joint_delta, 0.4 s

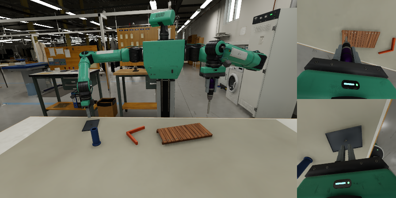R joints 89 76 -115 103 -96 64 99, 490 -490 79, 0 0 -100, -94 -34 0, 10. L joints 76 56 -66 113 87 -104 70, 532 290 292, 1 1 -100, 27 -96 0, 29. Torso joints 664. Base. Camera 1316 118 515, -92 -20 -33, -19 98 -4

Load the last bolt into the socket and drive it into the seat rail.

R490483498491498488859500 L501500500500501499500471 B500500500
